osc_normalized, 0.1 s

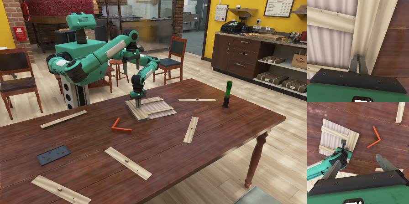R 576 -54 354, 0 0 -100, 0 -100 0, 110. L 533 54 37, 0 0 -100, -53 -85 0, 7. Base. Camera 1368 -1007 747, -49 75 -45, 83 55 1

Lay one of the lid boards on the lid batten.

[0.000, 0.000, 0.000, 0.000, 0.000, 0.000, -1.00, 0.001, 0.008, -0.012, 0.000, 0.000, 0.000, 1.00, 0.000, 0.000, 0.000]
